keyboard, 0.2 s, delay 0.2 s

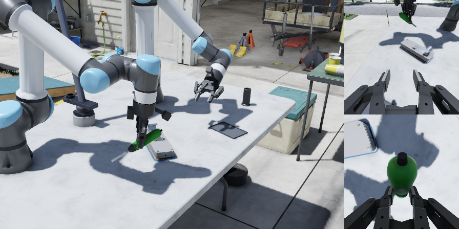R -97 619 1203, -11 99 0, 13 1 -99, 31. L 153 608 1594, -39 48 -79, -89 0 45, 50. Camera 758, 1 40 92, 100 -2 0

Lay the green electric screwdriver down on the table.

R> a4 f16 s11 k1 e1 j8 x10
